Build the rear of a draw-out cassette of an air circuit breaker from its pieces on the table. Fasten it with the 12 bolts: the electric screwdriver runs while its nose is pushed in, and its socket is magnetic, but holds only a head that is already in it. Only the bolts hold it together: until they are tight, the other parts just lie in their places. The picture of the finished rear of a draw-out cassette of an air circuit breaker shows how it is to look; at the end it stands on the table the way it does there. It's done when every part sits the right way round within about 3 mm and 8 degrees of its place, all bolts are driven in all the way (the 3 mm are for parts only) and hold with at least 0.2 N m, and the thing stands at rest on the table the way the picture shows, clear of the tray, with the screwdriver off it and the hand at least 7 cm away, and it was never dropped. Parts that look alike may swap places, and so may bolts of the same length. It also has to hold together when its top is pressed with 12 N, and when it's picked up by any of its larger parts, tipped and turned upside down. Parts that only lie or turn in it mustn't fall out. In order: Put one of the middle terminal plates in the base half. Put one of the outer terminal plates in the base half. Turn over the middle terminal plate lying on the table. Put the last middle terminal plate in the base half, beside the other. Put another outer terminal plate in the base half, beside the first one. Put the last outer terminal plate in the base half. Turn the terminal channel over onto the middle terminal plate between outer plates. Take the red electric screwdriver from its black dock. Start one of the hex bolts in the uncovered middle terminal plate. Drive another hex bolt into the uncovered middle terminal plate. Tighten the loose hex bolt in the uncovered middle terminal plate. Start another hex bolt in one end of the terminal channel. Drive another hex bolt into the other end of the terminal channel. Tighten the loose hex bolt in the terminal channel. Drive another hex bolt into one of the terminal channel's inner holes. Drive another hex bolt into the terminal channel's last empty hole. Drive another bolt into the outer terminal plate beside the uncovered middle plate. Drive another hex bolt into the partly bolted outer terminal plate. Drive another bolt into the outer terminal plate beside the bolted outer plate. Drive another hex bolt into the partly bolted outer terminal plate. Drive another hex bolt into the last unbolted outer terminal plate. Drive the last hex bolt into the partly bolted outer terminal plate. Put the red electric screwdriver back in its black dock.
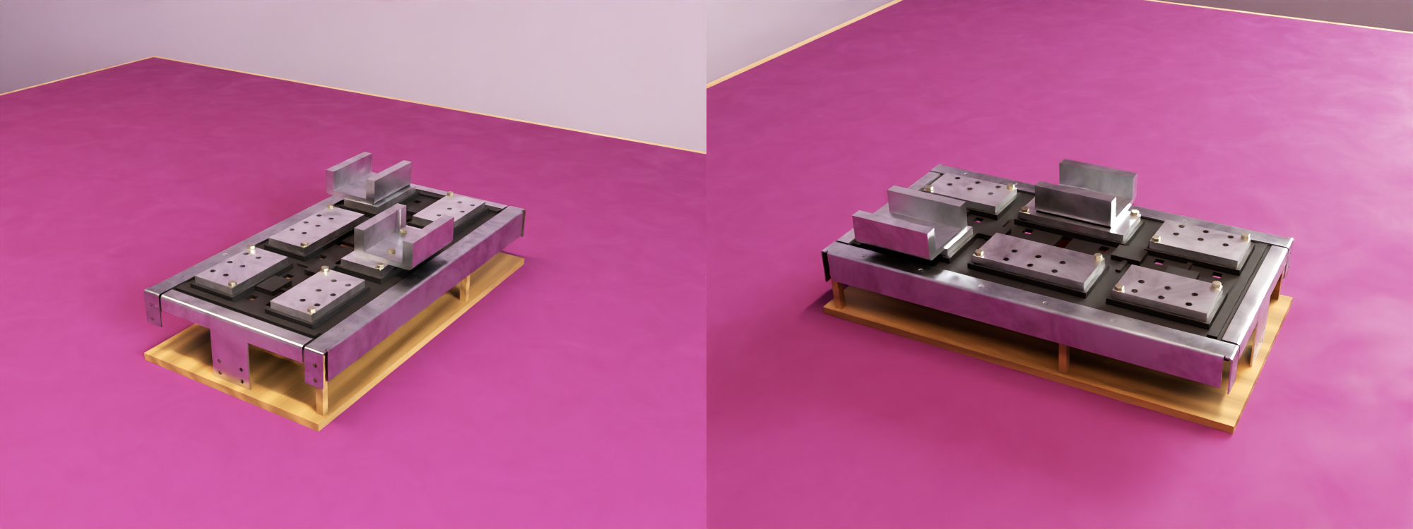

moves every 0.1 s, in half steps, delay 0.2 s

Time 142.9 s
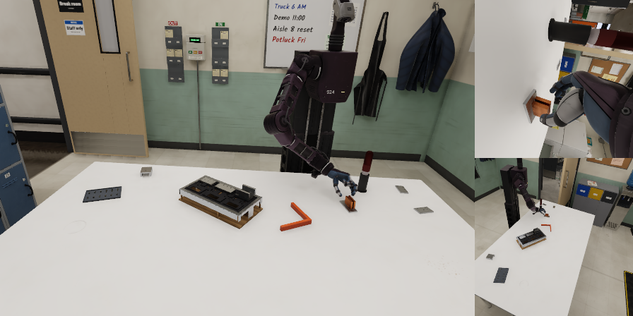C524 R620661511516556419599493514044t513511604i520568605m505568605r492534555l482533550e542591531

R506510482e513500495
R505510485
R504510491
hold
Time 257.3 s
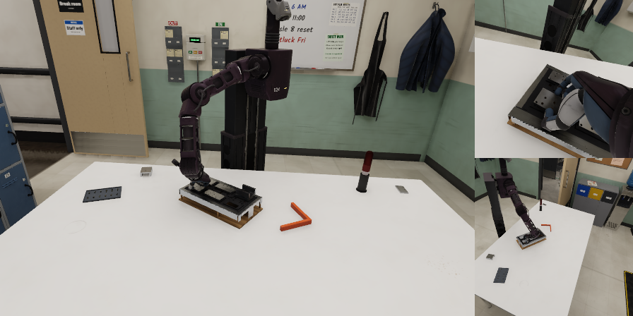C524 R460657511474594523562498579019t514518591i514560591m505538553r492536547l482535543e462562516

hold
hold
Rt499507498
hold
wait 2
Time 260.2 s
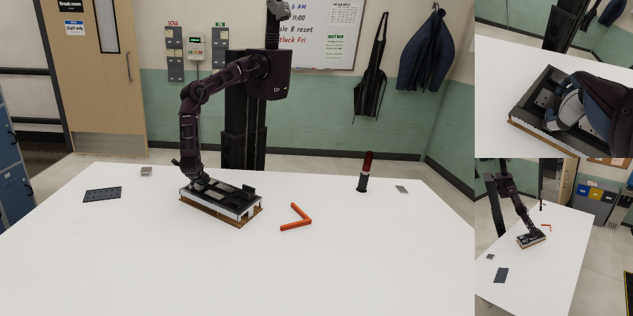C524 R460657511475595519560499580019t513518591i514561591m505538553r492536547l482535543e461561516

hold
R502500501
hold
R504502501
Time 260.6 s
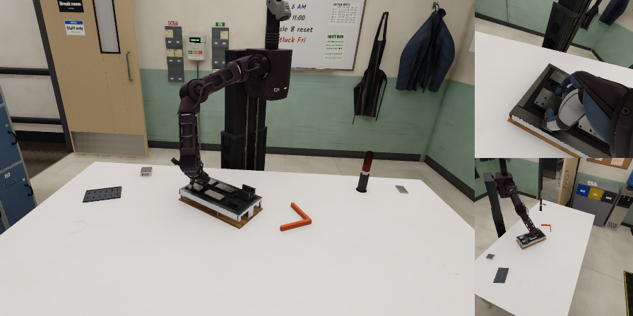C524 R460656511476596517560501580019t513518591i514561591m505538553r492536547l482535543e460559516

hold
R502502500
hold
R502502500
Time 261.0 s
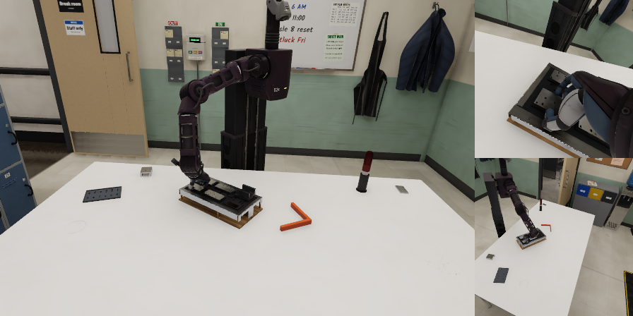C524 R460657511476596517560501580019t513518591i514561591m505538553r492536547l482535543e461560516

R502502501
R502498501
hold
hold
hold
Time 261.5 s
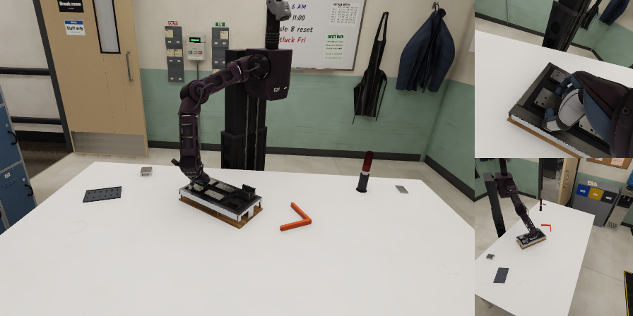C524 R460657511476596517560501580019t513518591i514561591m505538553r492536547l482535543e461560516

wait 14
Rt501505499i501495499
Rt500501500i500499500
Rt500498500i500502500
Rt499496500i499504500
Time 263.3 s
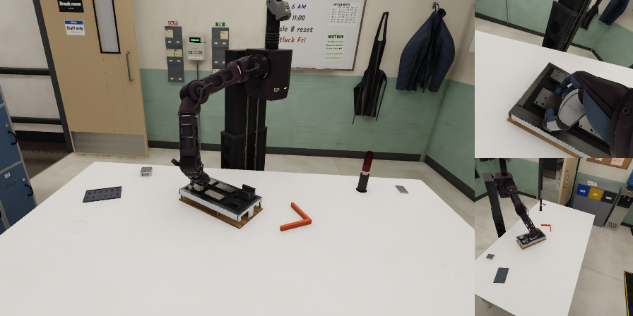C524 R460657511476596517560501580019t514518591i514560591m505538553r492536547l482535543e461560516

Rt499494500i499505500
Rm500499504r500498502l500498502
Ri500502500m500498506r500498505l500499504
Rm500499506r500499504
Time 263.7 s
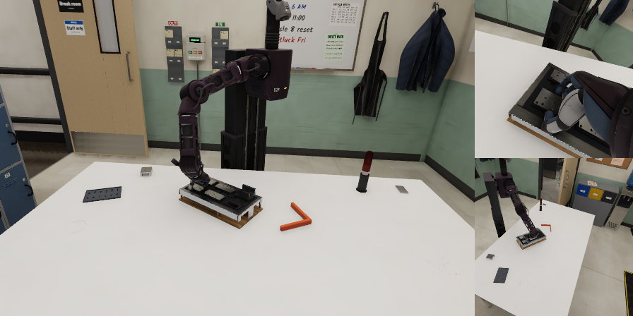C524 R460657511476596517560501580026t513513591i513565591m505538553r492536547l482535543e461560516

Ri500501500m500500505l500500502
Rm500501504r500500502l500500503
hold
Rm500500501r500500502
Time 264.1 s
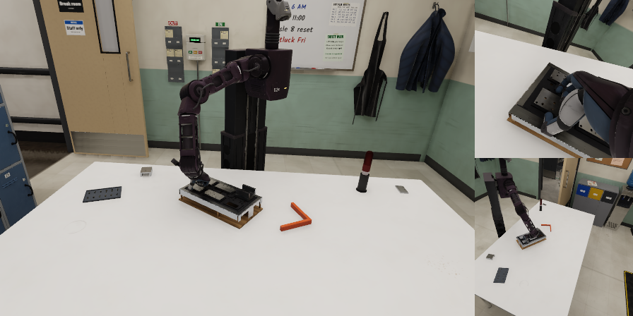C524 R460657511476596517560501580027t513512591i513566591m505536560r492534551l482533547e461560516

Rr500500502l500500501
Rr500500502l501499501
Rr500500502
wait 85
R502492501
R504484501
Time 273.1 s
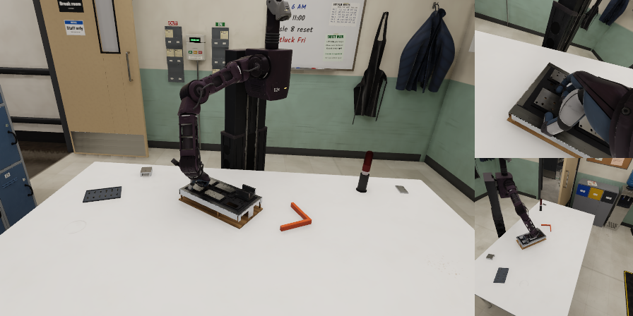C524 R460657511476596517560501580027t513512591i513566591m505537562r492534556l483532550e461560516

R502474500
R500468500
R500462502
R500456502
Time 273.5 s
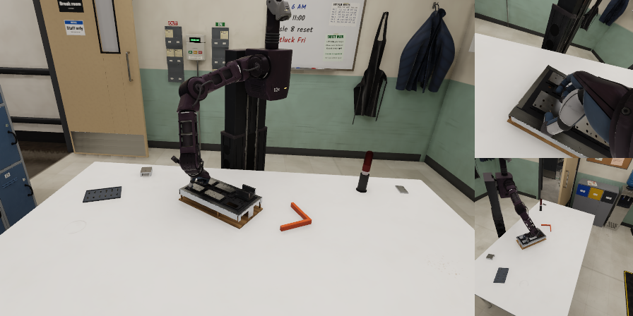C524 R460654511476596517559501580027t513512591i513566591m505537562r492534556l483532550e460557516

R500444502
R500430502
R502416501
R502406501
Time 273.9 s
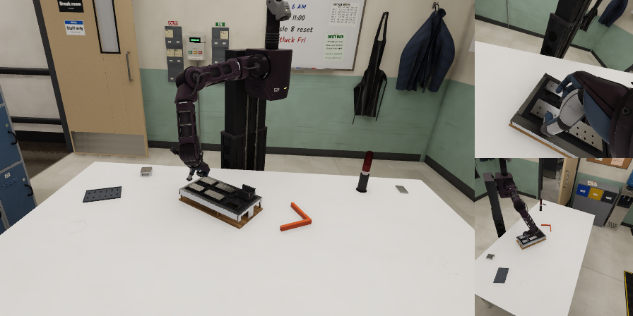C524 R460644511476596517559501580027t513512591i513566591m505537562r492534556l483532550e458548517

R502406501
R500408502
R500422502
R500434502
